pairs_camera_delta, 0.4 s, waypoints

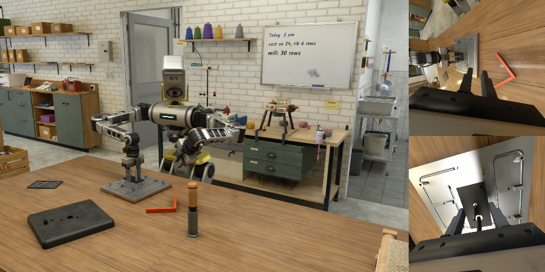R -365 217 1690, -1 97 24, 61 -18 77, 54. L -115 120 1443, -41 55 73, 40 83 -40, 20. Base. Camera 666, 0 -97 -24

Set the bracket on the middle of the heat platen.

R: position x=+0 y=+2 z=+0 rotation rx=-0.3 ry=-0.1 rz=+0.0 grip=-10 | L: position x=+0 y=+0 z=+0 rotation rx=-0.1 ry=+0.0 rz=-0.1 | base forward=+0 left=+0 turn_left=+0.0
